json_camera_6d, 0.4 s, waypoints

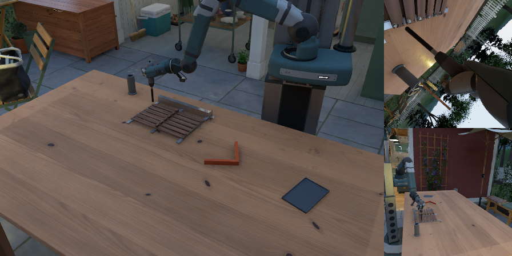R -224 -279 1690, -60 -31 74, -78 45 -44, 0, tips 35 63 103, 20 37 68, 5 35 70. Base. Camera 880, -1 -83 -55
{"arm": {"position": [-0.224, -0.279, 1.690], "rotation": [0.194, 0.839, 0.509, -0.779, 0.447, -0.439], "gripper": 0.000, "thumb": [0.035, 0.063, 0.103], "index": [0.020, 0.037, 0.068], "middle": [0.005, 0.035, 0.070]}, "base": [0.000, 0.000, 0.000]}

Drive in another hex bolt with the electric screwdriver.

{"arm": {"position": [-0.231, -0.262, 1.677], "rotation": [0.194, 0.835, 0.516, -0.762, 0.459, -0.457], "gripper": 0.000, "thumb": [0.035, 0.065, 0.102], "index": [0.020, 0.046, 0.059], "middle": [0.006, 0.043, 0.055]}, "base": [0.000, 0.000, 0.000]}
